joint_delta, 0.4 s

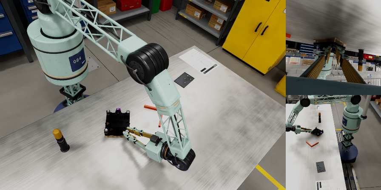R joints 13 87 62 -6 99 -4, 628 -177 61, -92 10 -37, -10 -99 0, 23. Torso joints 302. Base. Camera 876 -629 1011, -26 59 -76, 86 50 9

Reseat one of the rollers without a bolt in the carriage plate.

R500474528500498500487 B500500500
